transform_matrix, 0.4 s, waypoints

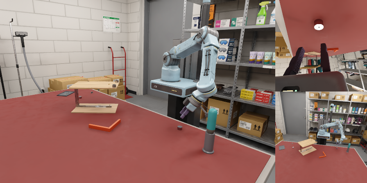R 439 378 81, 30 -45 -84, 79 61 -4, 43. Base. Camera 1217 866 450, -65 -71 -26, -74 68 1
matrix: -0.533 0.793 0.296 0.439 0.655 0.608 -0.448 0.378 -0.536 -0.045 -0.843 0.081; gripper: 0.043
base: 0.000 0.000 0.000

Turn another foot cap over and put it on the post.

matrix: -0.540 0.768 0.344 0.440 0.643 0.641 -0.420 0.409 -0.543 -0.005 -0.840 0.063
